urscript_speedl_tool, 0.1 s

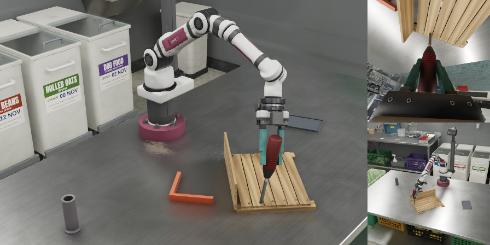R 220 791 1305, -5 88 -47, 97 16 19, 36. Camera 952, -1 45 89, 100 3 0

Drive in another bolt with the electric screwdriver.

speedl(in_tool([-0.001, 0.074, -0.004, 0.48, -0.01, -0.25]), a=5)
rq_move(255)
